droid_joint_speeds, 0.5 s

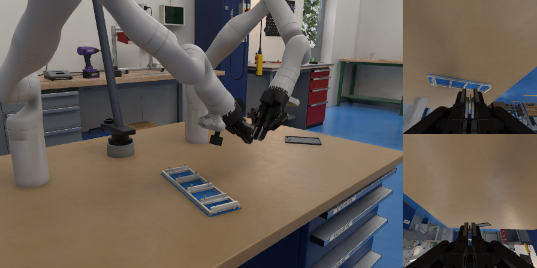R joints 4 55 -52 95 10 16 52, 470 161 139, 0 70 -71, -100 -2 -2, 5. L joints -41 41 -43 110 -15 42 103, 467 230 140, 0 -60 -80, 100 4 -3, 13. Camera 1093 -584 408, -71 65 -26, 67 74 1

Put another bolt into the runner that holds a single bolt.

[-0.03, -0.07, -0.02, -0.09, 0.29, 0.31, 0.37, 1.00, -0.03, -0.22, 0.31, 0.07, -0.07, 0.13, -0.53, 0.85]
